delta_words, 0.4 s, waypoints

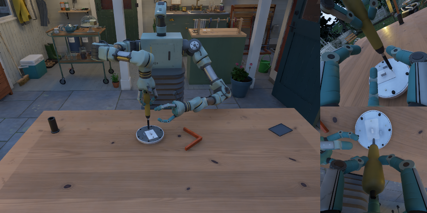R -78 575 1015, 0 100 4, -97 -1 25, 22, tips 0 -20 145, 17 9 145, -16 10 146. L -16 647 1024, -94 0 -35, -35 0 94, 58, tips 0 37 147, 32 -18 147, -32 -19 147. Base. Camera 1545, -1 51 86, 100 1 0

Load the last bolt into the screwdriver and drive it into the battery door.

R down 2 tipaway 1 cw 1 close 14t503530482i467477472m528483479 L left 1 near 1 close 1t500500500i500500500m500501500 B500500500
